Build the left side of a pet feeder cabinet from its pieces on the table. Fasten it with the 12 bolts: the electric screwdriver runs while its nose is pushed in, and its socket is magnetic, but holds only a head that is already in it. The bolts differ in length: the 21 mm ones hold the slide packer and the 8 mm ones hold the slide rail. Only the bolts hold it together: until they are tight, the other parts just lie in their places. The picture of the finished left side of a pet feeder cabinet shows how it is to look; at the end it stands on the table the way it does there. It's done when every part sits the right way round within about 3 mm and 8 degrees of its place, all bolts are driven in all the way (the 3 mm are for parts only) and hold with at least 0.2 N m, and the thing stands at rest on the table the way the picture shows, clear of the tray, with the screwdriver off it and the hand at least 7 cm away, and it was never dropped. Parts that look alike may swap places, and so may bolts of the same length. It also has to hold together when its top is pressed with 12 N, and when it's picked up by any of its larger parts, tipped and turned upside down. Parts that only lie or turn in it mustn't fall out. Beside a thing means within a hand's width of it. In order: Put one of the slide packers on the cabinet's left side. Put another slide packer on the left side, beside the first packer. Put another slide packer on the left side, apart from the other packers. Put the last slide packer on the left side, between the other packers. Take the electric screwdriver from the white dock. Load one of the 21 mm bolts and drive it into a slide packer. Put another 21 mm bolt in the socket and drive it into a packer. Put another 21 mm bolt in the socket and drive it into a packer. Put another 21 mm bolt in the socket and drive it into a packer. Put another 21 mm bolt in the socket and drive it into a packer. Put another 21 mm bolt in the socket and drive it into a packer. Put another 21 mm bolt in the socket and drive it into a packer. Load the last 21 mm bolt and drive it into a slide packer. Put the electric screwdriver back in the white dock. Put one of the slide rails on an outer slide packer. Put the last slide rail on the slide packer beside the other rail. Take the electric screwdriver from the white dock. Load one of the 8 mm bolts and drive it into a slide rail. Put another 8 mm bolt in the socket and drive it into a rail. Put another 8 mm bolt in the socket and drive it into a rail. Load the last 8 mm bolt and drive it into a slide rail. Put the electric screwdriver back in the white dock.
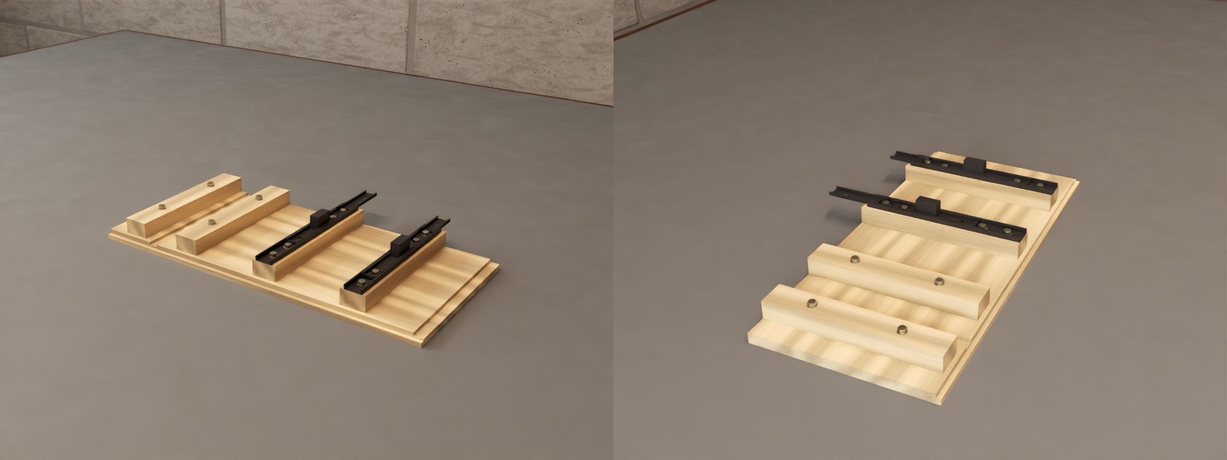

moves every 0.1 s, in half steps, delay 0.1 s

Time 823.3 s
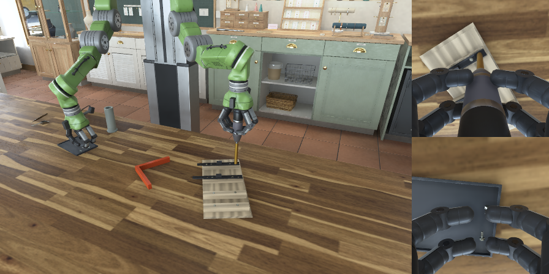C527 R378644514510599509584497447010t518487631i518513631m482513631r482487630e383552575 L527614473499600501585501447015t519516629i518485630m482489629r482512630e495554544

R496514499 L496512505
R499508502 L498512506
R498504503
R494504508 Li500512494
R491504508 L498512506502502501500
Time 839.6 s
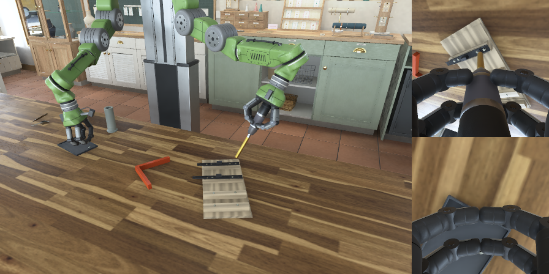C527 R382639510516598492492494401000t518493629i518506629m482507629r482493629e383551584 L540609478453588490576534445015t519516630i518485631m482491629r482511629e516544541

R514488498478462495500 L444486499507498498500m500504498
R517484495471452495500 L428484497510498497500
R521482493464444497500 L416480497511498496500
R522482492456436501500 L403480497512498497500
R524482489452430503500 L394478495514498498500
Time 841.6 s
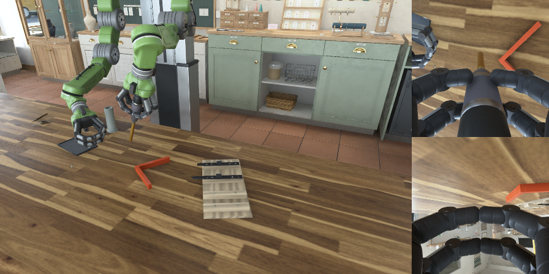C527 R400627487552549430581497558000t518494630i518506629m482506630r482494629e386571604 L438594473470591529588539471015t519516629i518485631m482491629r482511629e471532532

R501494498496498502500e499490492 L394480495512498494500e446490452
L403488497512498494500
R499496502 L415482494508498496500m501504497r501492496e453488460
Re498500496 L433490498507496498500m501504497r501492496
L450490499506498499500i501512493m501504497r501492496
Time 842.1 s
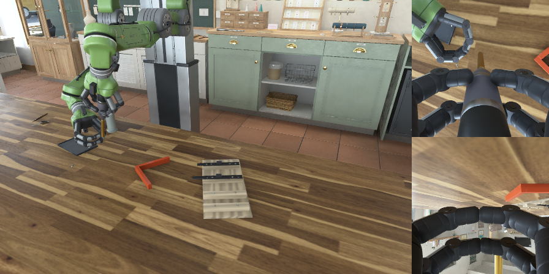C527 R400627487552548430581499559000t518494630i518506629m482506630r482494629e386571604 L414591472474589537590537477015t519516629i518485631m482491629r482511629e458529521

L466488498503498500500i501512493r501492496
L480498502i501512493r501492496e484504488
L490496503500500500500i501512493r501492496
L498496503500500500500i501512493
Li501512493m501504497
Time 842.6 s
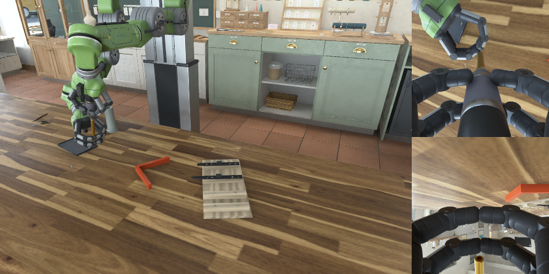C527 R400627487552548430581499559000t518494630i518506629m482506630r482494629e386571604 L409589471474588539590537478015t519516629i518485631m482491629r482511629e455527519

Li501512493m501505497
Li501512493m501505497
Li501512493m501504497
Li501512493m501504497
Lt499494496i501512493m501504497
Li501512493m501504497
Li501512493m501505497
Li501512493m501505497r501493496
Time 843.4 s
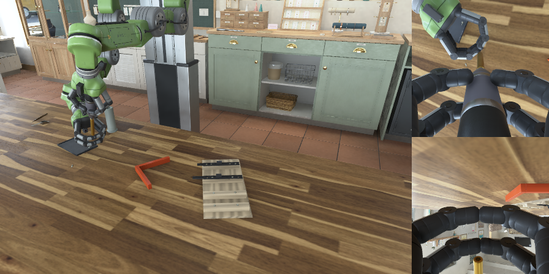C527 R400627487552548430581499559000t518494630i518506629m482506630r482494629e386571604 L409589471474588539590537478015t519516630i518485631m482490629r482511629e455527519

Li501512493m501505497r501493496
Li501512493m501505497r501493496
Li501512493r501493496
Li501512493r501493496
Li501512493r501493496
Li501512493r501493496
Li501512493r501493496
Li501512493r501493496
Li501512493r501493496
Li501512493r501493496
Li501512493r501493496
Li501512493r501493496
Li501512493r501493496
Li501512493r501493496
Li501512493r501493496
Li501512493r501493496
Li501512493r501493496
Li501512493r501493496
Li501512493m501505498r501493496
Li501512493m501505498r501493496
Li501512493r501493496
Li501512493r501493496
Li501512493r501493496
Li501512493r501493496
Li501512493r501493496
Li501512493r501493496
Li501512493r501493496
Li501512493r501493496
Li501512493r501493496
Li501512493r501493496
Li501512493r501493496
Li501512493r501493496
Li501512493r501493496
Li501512493
Li501512493
Li501512493
Li501512493
Li501512493
Li501512493
Li501512493
Li501512493
Li501512493
Li501512493
Li501512493
Li501512493
Li501512493
Li501512493
Li501512493
Li501512493
Li501512493
Li501512493
Li501512493
Li501512493
Li501512493
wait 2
R496498505507504495500t500502499i500497498m500498498r500502498 L512498504497502498500
R489498507516512487500t500498500i500502500m500502500r500498500 L525498504492504497500
R478498508530524475500t500494501i500507501m500506501r500494501 L548500507487506494500e520528526
R469498514543536465500i500507501m500507501r500493501e493484492 L567500509482510494500
R463498514549544460500t500496500r500495501 L580504512479512491500
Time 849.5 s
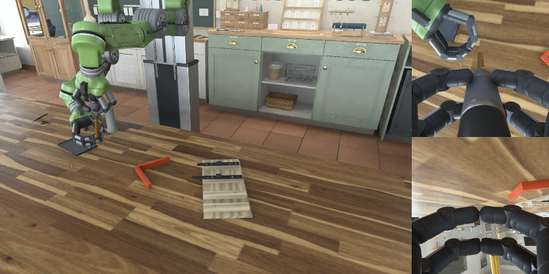C527 R398627488551551431585485551001t518491630i518508630m482507629r482492629e386569604 L414590471476591535591534474015t519516630i518486631m482491629r482511630e457530522

R458502515553550458500t500498500 L585508511477514490500
R457500512553554458500 L587508510476514489500
R457500512553558458500 L588508511477514487500
R457500512551560461500 L587510513478514485500
R456498514551562464500 L587510513478514485500
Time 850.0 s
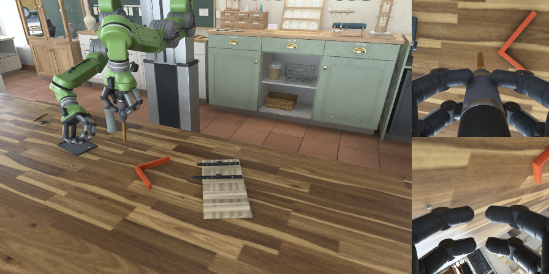C527 R386628492541566437578439487010t518487631i518513631m482513630r482488630e384564600 L438593473489598516589517457015t519516630i518486631m482491629r482511630e468543538

R456500514550566466500e487466477 L580510512480514487500
R456498514547568466500 L568510511484512488500
R457498512545570469500 L545508508489508491500
R456500514544570471500 L525504504494504495500
R456498514541572474500 L509498502
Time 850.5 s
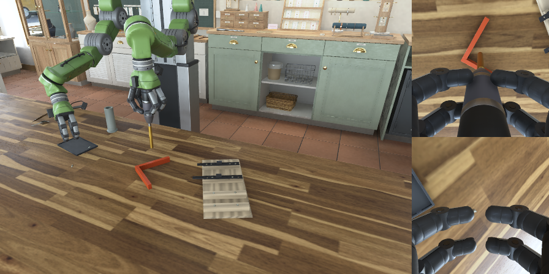C527 R375628496529580448532441426010t518487631i518513631m482513630r482488630e381556595 L455596475498600502585503447015t518516630i518486631m482491629r482511630e472550547

R456500514540574475500
R457498512539576477500
R457498512536578480500
R458500515535580484500
R458500515534582486500
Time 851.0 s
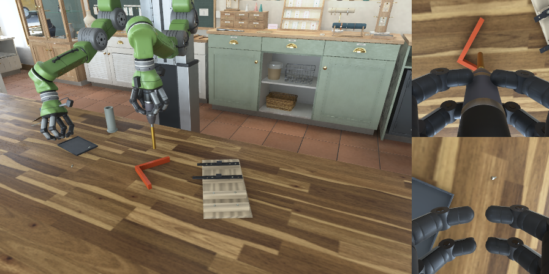C527 R365629499518590461471467410010t518487631i518513631m482513630r482488630e378551591 L456596474499600502585502447015t518516630i518486631m482491629r482511630e472550548

R458500515531582486500e487484472
R456500514529584490500e487492472
R456500514526584493500e488498473
R457498512525584497500e488496473
R460500515522582497500e488500473
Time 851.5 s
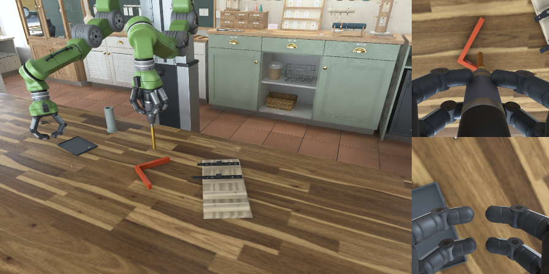C527 R352629502504598480411495455010t518487631i518513631m482513630r482488630e374547583 L456596474499600502585502447015t518516630i518486631m482491629r482511630e472551547

R462500513520578501500
R470500512514564501500e490496477
R479498507510544503500 Lm500505497
R488500506505524504500e496508492
hold
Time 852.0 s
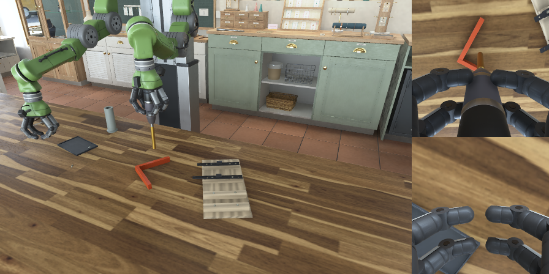C527 R344630504497600494400497509010t518487631i518513631m482513630r482488630e372547579 L456596474499600502585502447015t518517630i518485631m482491629r482511630e472551547

R502500504
hold
hold
B501502504
B504508517
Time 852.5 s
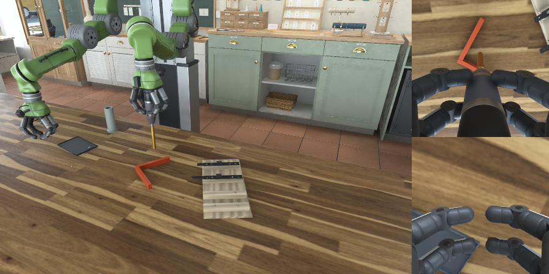C527 R344630504496600494401496510010t518487631i518513631m482513630r482488630e373547579 L456596474499600502585502447015t518517630i518485631m482491629r482511630e472552547

B508516536
B511523551
B512526558
B512525554
R502498504500500500500 B509519542
